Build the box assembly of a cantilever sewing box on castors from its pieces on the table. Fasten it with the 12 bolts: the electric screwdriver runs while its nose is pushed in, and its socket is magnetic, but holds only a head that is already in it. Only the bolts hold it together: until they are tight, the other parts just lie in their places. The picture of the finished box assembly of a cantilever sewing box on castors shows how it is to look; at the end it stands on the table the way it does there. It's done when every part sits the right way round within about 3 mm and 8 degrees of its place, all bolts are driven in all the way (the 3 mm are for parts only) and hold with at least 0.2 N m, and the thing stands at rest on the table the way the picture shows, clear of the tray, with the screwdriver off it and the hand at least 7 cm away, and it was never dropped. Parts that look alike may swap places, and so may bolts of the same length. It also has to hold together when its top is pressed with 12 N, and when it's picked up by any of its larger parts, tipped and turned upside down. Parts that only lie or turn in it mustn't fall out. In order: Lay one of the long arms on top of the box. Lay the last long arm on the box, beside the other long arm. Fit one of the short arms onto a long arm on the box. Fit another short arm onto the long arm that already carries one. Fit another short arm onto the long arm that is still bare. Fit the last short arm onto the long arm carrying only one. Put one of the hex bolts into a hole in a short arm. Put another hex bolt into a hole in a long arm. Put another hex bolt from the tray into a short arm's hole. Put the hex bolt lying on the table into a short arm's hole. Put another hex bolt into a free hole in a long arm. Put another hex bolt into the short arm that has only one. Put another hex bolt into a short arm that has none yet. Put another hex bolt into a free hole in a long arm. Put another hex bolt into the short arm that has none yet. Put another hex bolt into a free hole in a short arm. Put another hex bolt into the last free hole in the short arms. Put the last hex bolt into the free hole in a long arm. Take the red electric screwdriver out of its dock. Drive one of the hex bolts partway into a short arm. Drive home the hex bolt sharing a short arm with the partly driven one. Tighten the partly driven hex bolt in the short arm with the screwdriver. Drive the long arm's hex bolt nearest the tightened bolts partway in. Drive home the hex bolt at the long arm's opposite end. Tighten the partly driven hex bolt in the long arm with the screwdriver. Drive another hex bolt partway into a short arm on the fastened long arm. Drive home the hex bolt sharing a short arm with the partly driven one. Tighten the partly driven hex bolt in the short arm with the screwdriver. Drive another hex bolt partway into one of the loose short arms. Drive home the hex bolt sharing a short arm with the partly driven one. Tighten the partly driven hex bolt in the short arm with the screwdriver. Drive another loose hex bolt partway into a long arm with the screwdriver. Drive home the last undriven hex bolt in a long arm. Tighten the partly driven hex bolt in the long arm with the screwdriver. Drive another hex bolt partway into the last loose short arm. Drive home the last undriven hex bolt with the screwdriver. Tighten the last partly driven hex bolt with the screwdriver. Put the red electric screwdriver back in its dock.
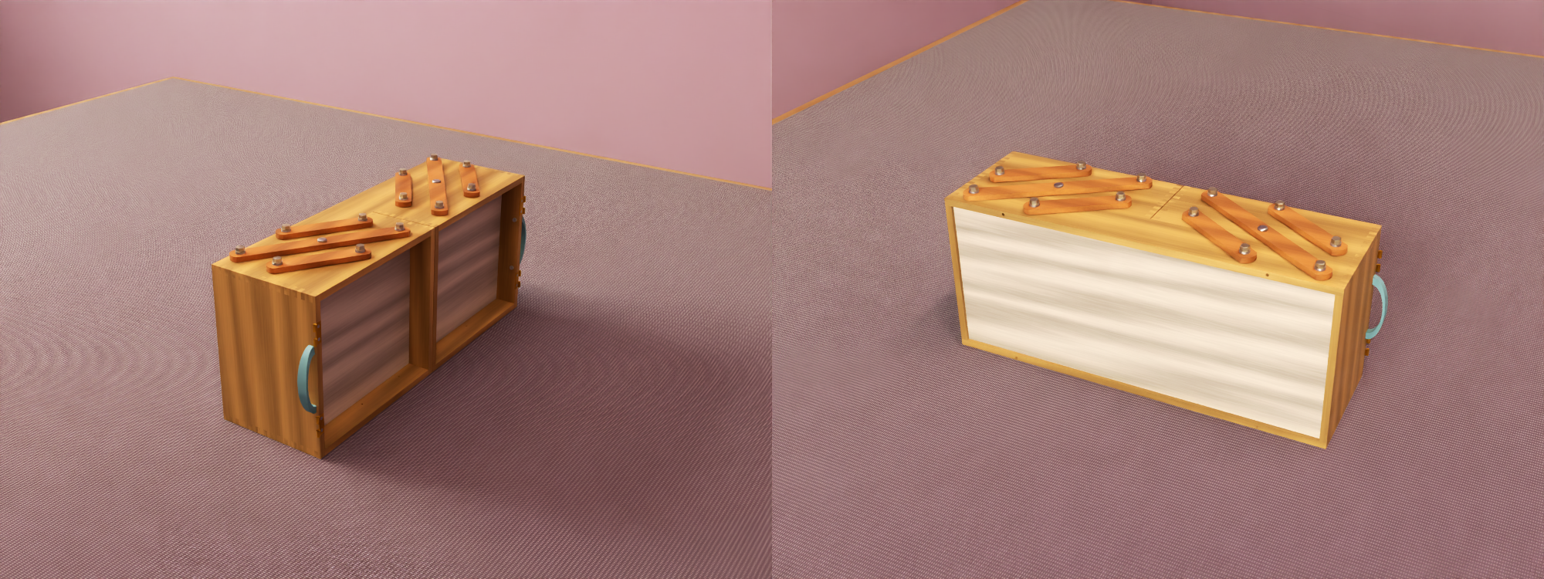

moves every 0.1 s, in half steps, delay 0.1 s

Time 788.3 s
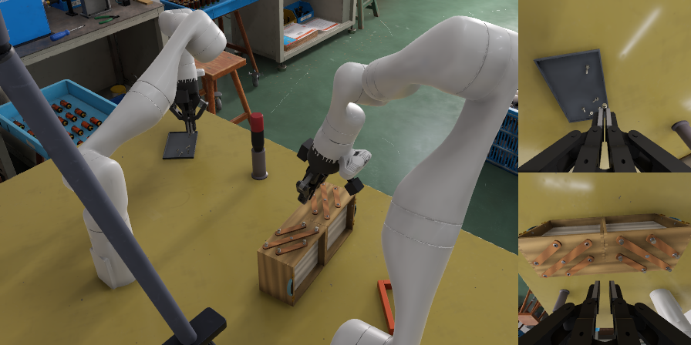C537 R519685486471594518441498419013e562572405 L437716607504596473599492485002e459624557

R516456588501472496500 L537440455499528474500
R517470581502474497500 L540436455499528474500
R507488560501480498500 L539436452499528474500
R501502541498488499500 L540438450501528473500
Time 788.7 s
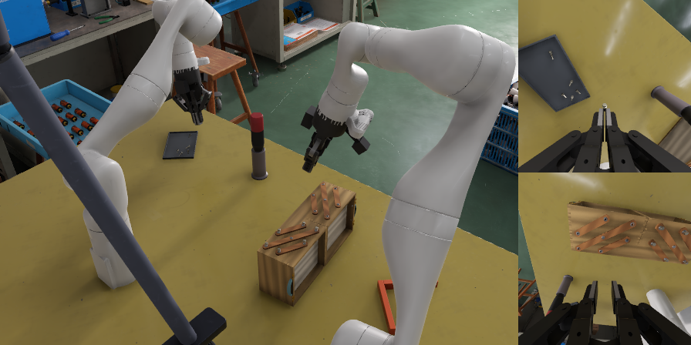C537 R522677503471595514458501409020e565580417 L445703598516595471591475466002e458610550

R497510523500494497500 L538442454502526474500e490450464
R497512510501498498500 L537444455502524474500
L538444451502526474500
R497504500 L539446449505526474500
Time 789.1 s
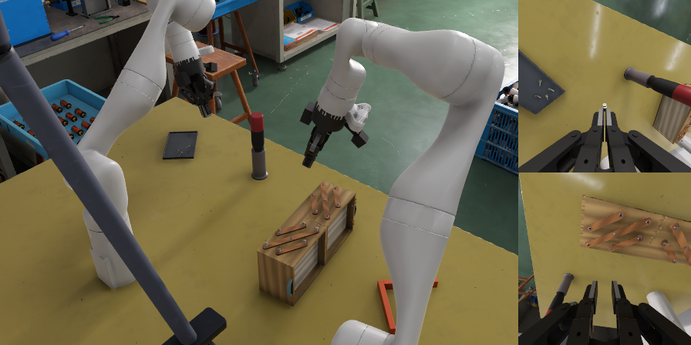C537 R521679507471595513462501408020e565584423 L453692588528591469576460450002e456599542

L542456449506526472500
L543470447506524472500
L546482442508524473500
L553492437511524473500
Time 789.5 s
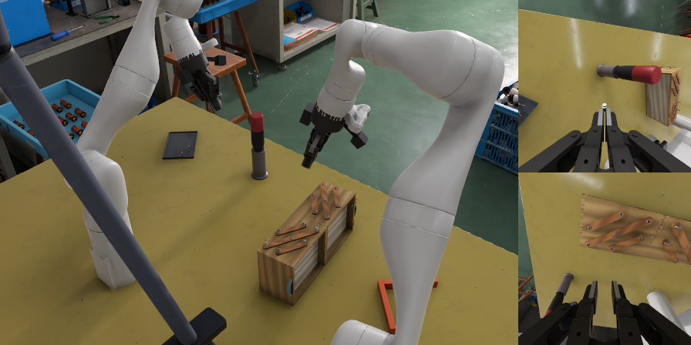C537 R521679507471595513462501408020e565584424 L462683577539586467556449435002e452589534

L554496433511524473500e498468456
L551498433512522471500
L553498434513522473500
L549498436512520474500
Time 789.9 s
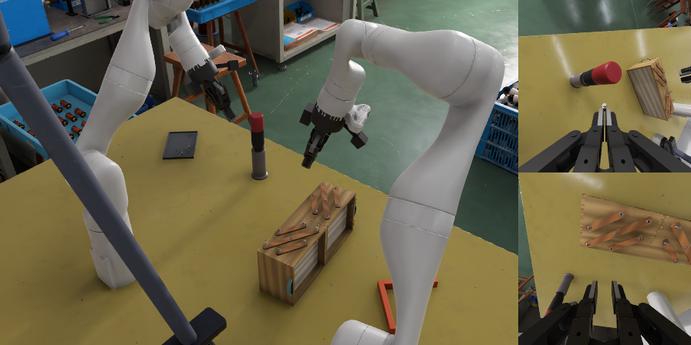C537 R521679507471595513462501408020e565584424 L474683563551580467533446422002e451582525

L553496434513520473500
L553496434516520472500
L553498434515520474500
L549498439514518475500
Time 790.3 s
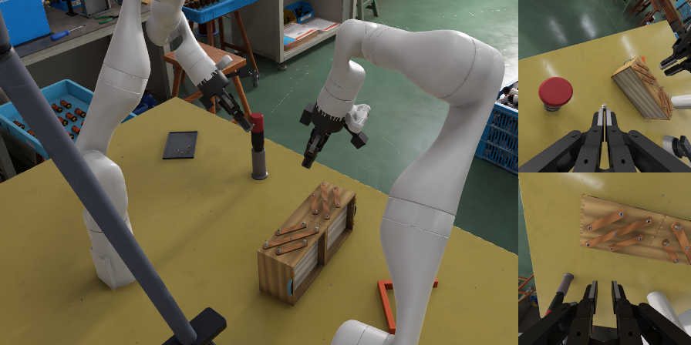C537 R521679507471595513462501408020e565584423 L485682550561572466510451414002e449576518

L548504441517518475500e500490477
L550506438519516472500
L553510434519516472500
L553510434521514473500
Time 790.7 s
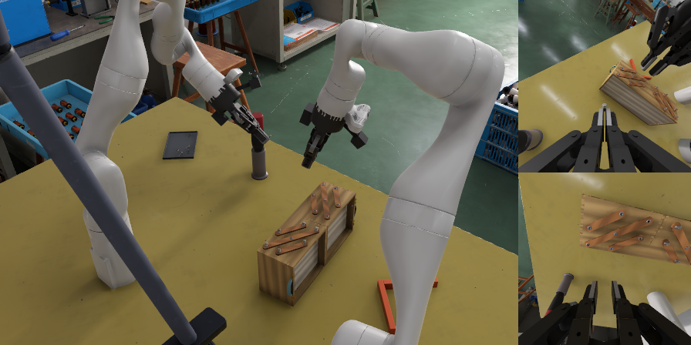C537 R521679507471595513462501408020e565584424 L496683537569564466491462408002e448574513

L551512436519514475500e501498496
L548514444519512475500e495500506
L544514448518510476500e492504517
L539512449518510476500e494506518
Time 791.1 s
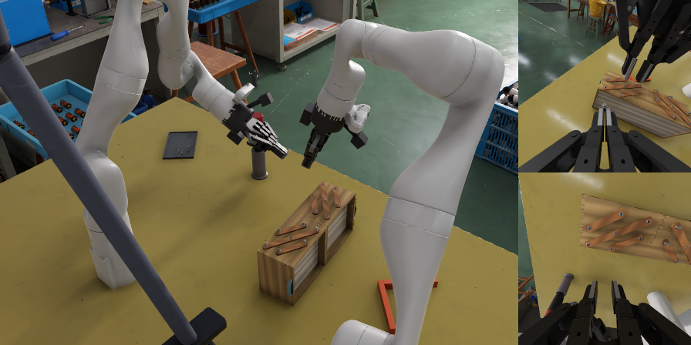C537 R521679507471595513462501408020e565584423 L507686523577555467475478406002e448573512

L536510452517510478500
L534510455516508479500
L530510460513506483500
L522508471511504488500
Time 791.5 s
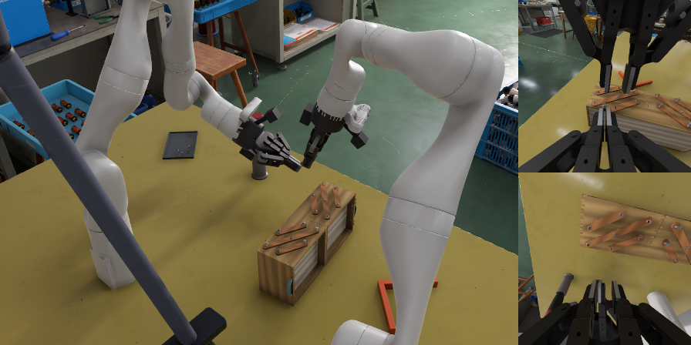C537 R521679507471595513462501408020e565584423 L514688513582546467466495406002e450576516

L512504484506502492500
L505502494502502497500
hold
hold
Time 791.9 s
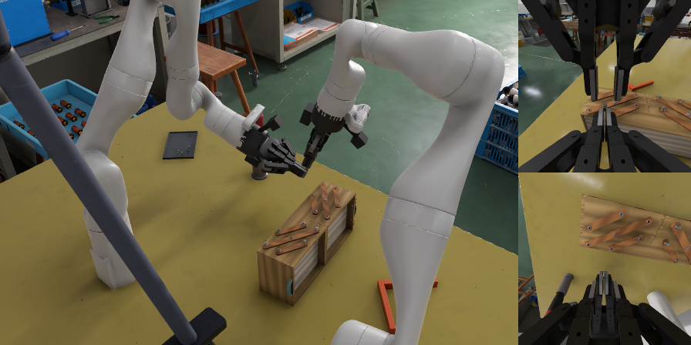C537 R521679507471595513462501408020e565584423 L517689510584544468464500407002e453578516

hold
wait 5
R500502500
R499506502500500500492
R498512503
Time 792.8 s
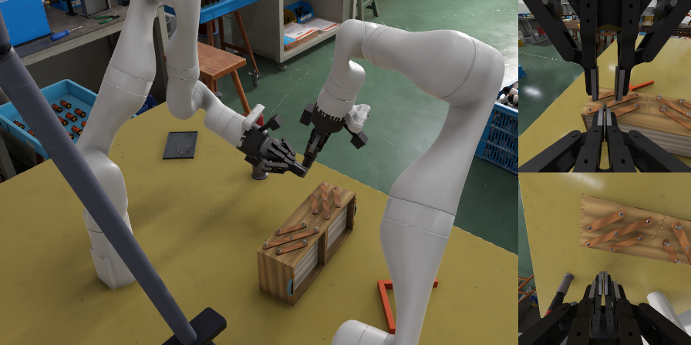C537 R521679507471595513462501408020e565584423 L517689510584544468464500407002e453578517

R495514504
R495514504
R495514504
R498512503
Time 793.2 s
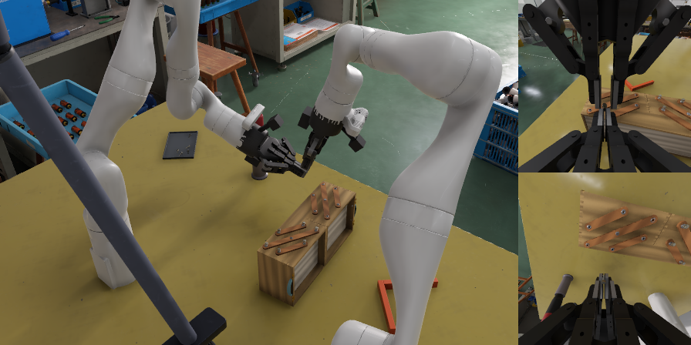C537 R520682508471595513462501408012e565585425 L516689510584544468464500407002e453578517

R499506502
hold
R500502500
hold
hold
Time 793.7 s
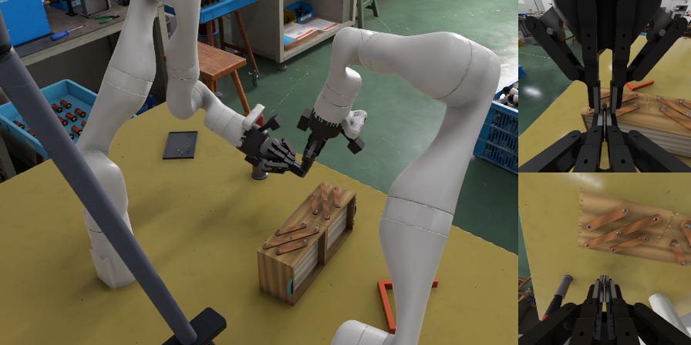C537 R520683509471595513462501408012e565586426 L516689510584544468464500407002e453578517

hold
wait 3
R500500500500500500497
hold
R500500500500500500497
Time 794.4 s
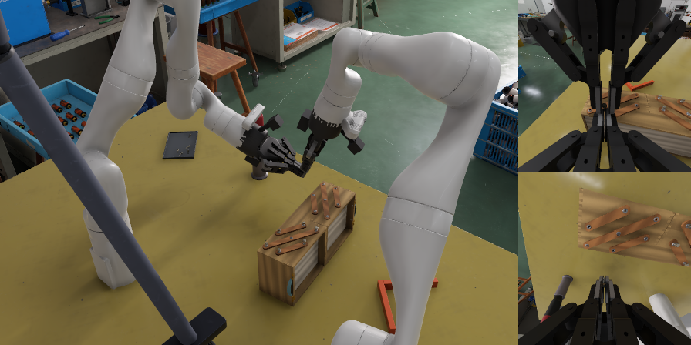C537 R520683509471595513462501408009e565586426 L516689510584544468464500407002e453578517

hold
hold
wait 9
L500500500500500500524
hold
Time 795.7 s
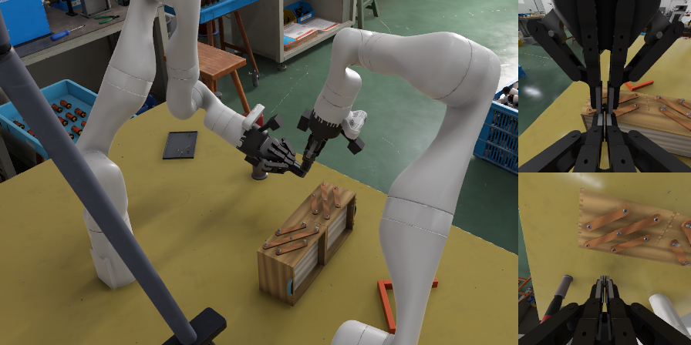C537 R520683509471595513462501408006e565586426 L516689510584544468464500407002e453578517

hold
hold
hold
hold
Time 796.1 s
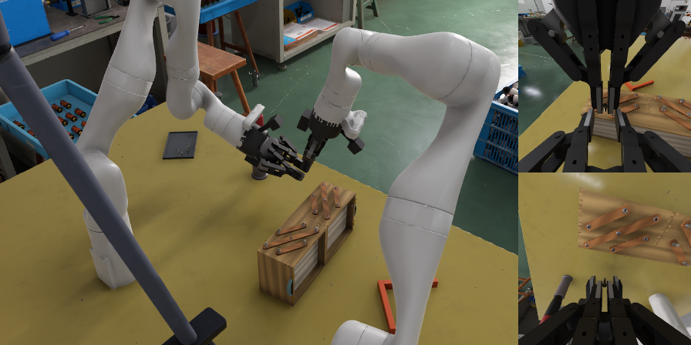C537 R520683509471595513462501408006e565586426 L516689510584544468464500407030e453578517

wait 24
R503498500 L497500500
R505496496 L490500503
R509498484 L480502510500498503500
R510502467 L470504520501498506500
R513506447 L461502531500496513500
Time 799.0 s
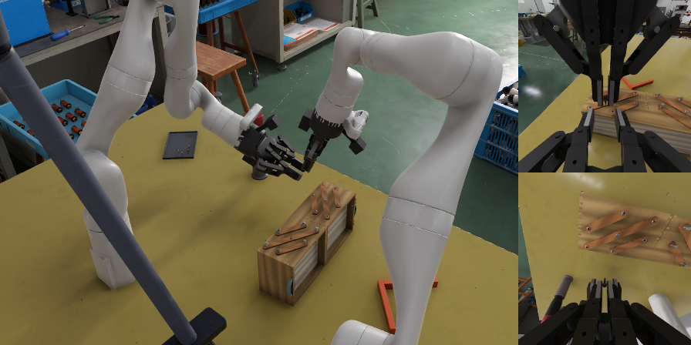C537 R521683507471595513462501408006e566585424 L514689511584545468464500407030e452577517

R510510427502500501500 L456498544499494522500
R507516428 L458492548499494527500e468464450
R504518445 L462492549500492530500
R502516461 L466492545500492530500
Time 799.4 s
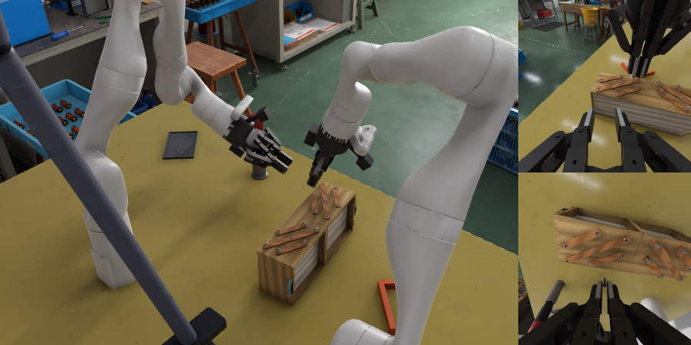C537 R523685494471595514462501408006e568579414 L506689519578555471469495405030e446572512

R500512477 L468492546500492530500
R500512487 L469490547500492530500
R501510496500500500500 L468490549500492530500
L466492547501492531500
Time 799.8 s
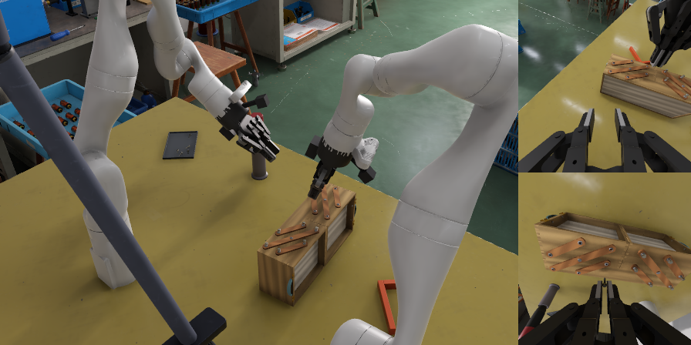C537 R523688489471595514462501408006e569577411 L499687529567570475476489403030e441567504

R500504500 L465492549501490531500
L463490552501488531500
L459492560503486532500
L455492562502482534500e521504489
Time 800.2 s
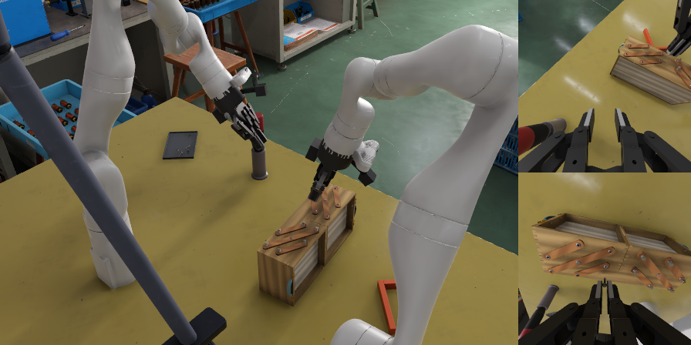C537 R523689488471595514462501408006e569578411 L491685539552583480487485402030e439565499

L451496564502480534500
L452498566503480532500
L452500569503478532500
L450502572501476531500
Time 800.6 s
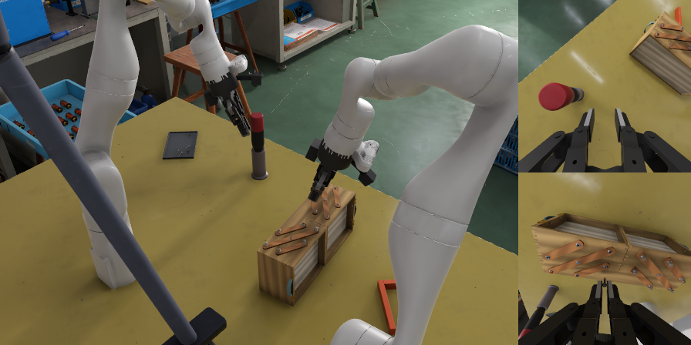C537 R523689488471595514462501408006e569578411 L481684553534593488504485401030e444567498

L445502576500474530500
L443504578501474528500
L443502578502472527500
L442504579501472526500
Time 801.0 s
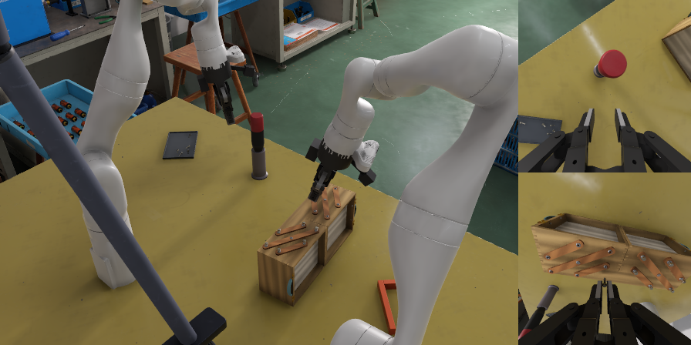C537 R523689488471595514462501408006e569578411 L470684568515599493525489404030e452572503

L444506580499472524500
L441518581497470523500
L442532579497470520500
L444550573497470518500
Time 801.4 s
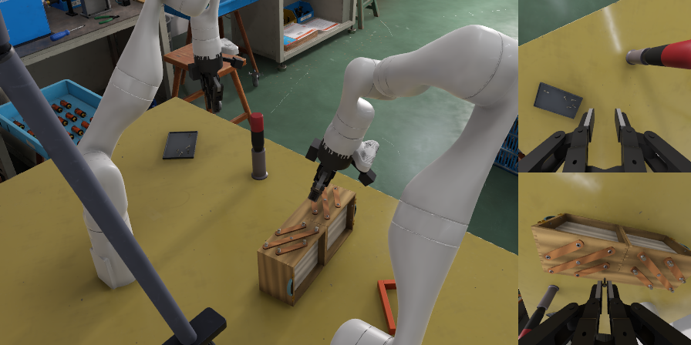C537 R523689488471595514462502408006e569578411 L458685585499600494546495411030e460581515

L451560568496470515500
L453564565496472512500
L451564564496472512500e504580584
L451566564494472511500
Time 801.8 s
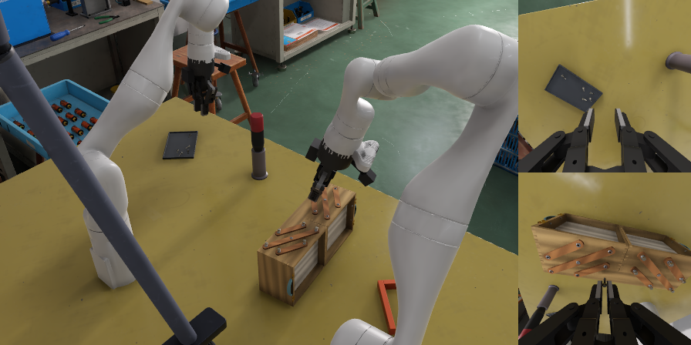C537 R523689488471595514462502408006e569578411 L447696600489599489564499424030e464597533

L454570563494474508500
L454572563494474508500
L459570560495478506500
L469564544496484505500
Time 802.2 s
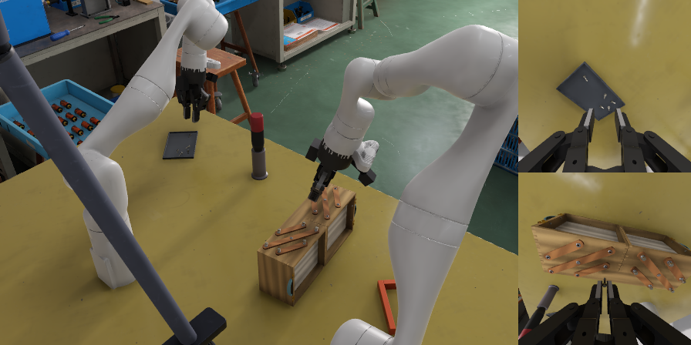C537 R523689488471595514462502408006e569578411 L437711613485597482578501438030e461615552

L475552529498488503500
L492536514
L498522506
L500508503
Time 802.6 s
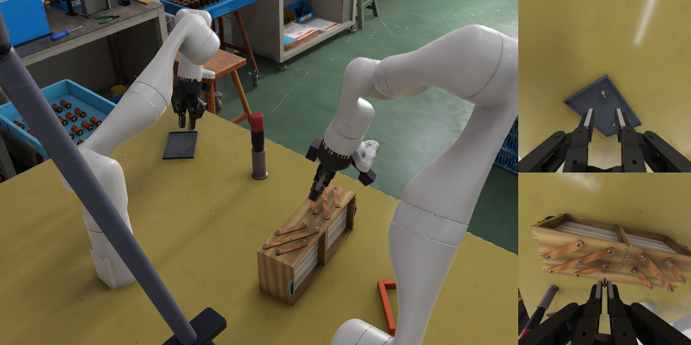C537 R523689488471595514462502408006e569578411 L432722619484596477584501445030e455628562

hold
hold
hold
hold
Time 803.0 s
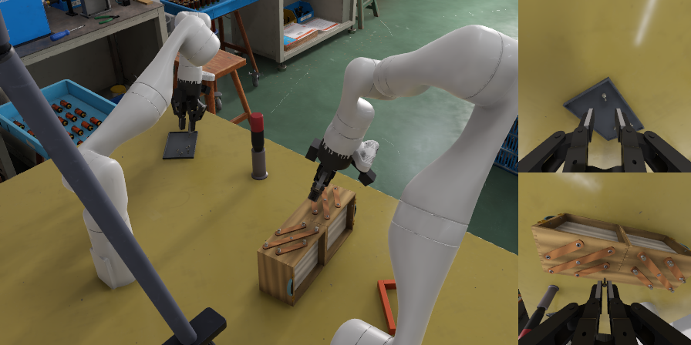C537 R523689488471595514462501408006e569578411 L431723620484596478584501445030e455628562

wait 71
L500500500500500500481
hold
hold
hold
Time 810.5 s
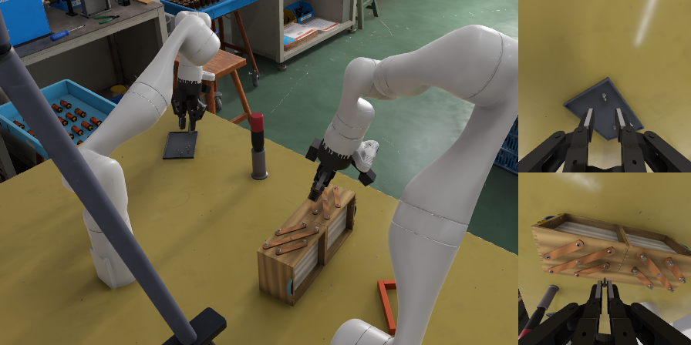C537 R523689488471595514462501408006e569578411 L432723620484596478583502445030e455628562

hold
hold
hold
L501504498
L501508498
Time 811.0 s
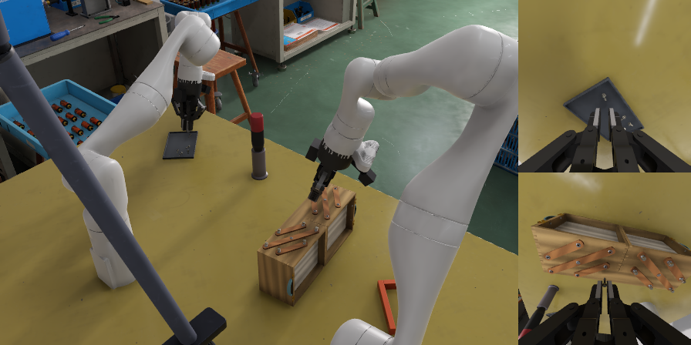C537 R523689488471595514462501408006e569578411 L432723620484596478583502445011e455628562

L501514498
L500518497
L500520497
L500518500
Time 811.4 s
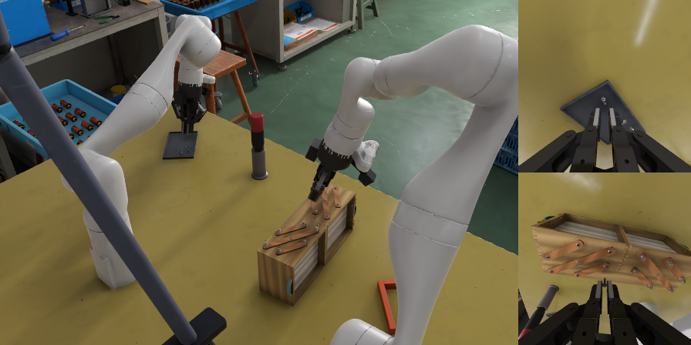C537 R523689488471595514462501408006e569578411 L432726619484596478583502445011e456629562

L502514501
L499510502
L500508500
hold
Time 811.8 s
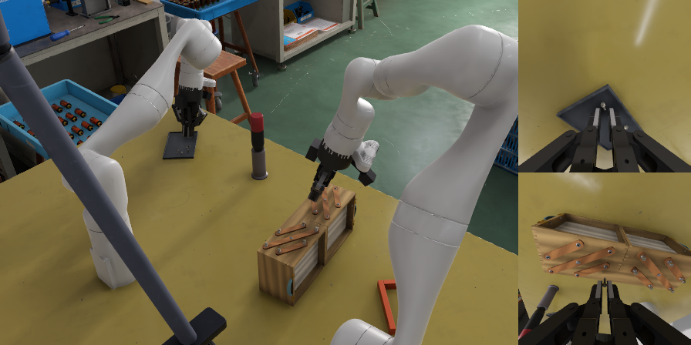C537 R523689488471595514462501408006e569578411 L432729620484596478583502445011e456631562

L500504500
hold
L500502500500500500496
hold
hold
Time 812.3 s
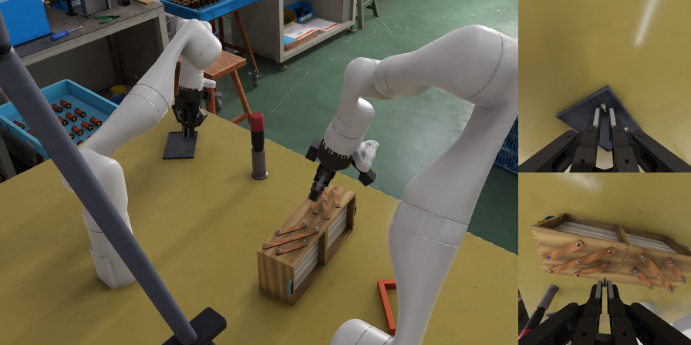C537 R523689488471595514462501408006e569578411 L432729619484596478584502445011e456631562

hold
hold
hold
hold
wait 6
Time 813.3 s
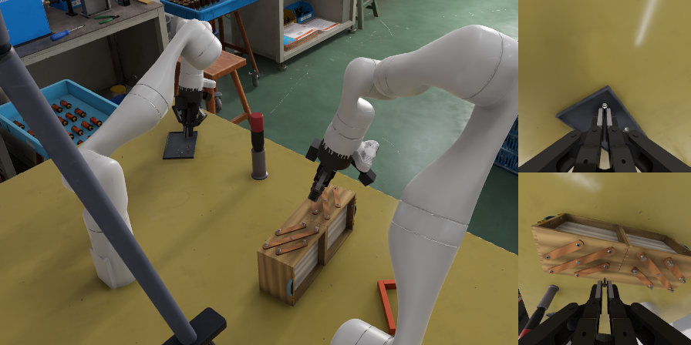C537 R523689488471595514462501408006e569578411 L432729620484596478584502445003e456631562

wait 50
R500504500
R501510498
R501516498
R500516500
R500514500
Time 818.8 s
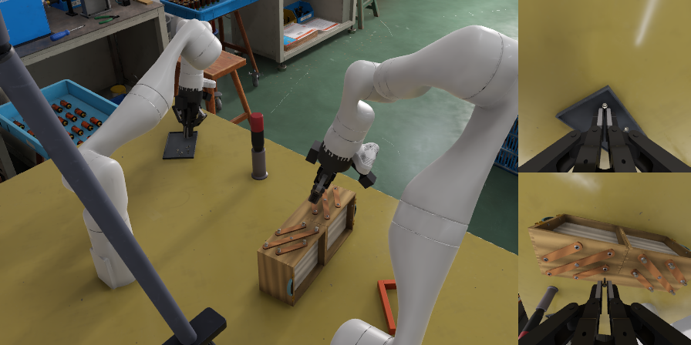C537 R523691488471595514462501408006e569578412 L432729620484596478584502445003e456631562

R498512499
R501514498
R501514498
R501514498
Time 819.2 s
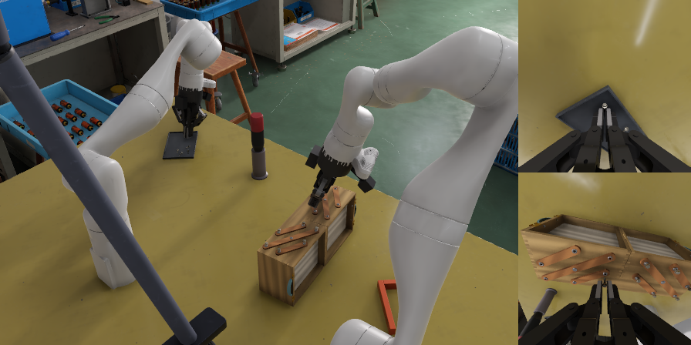C537 R523694488471595514462501408006e570579413 L432729620484596478584502445003e456631562

R500512500
R500510500
R500504500
hold
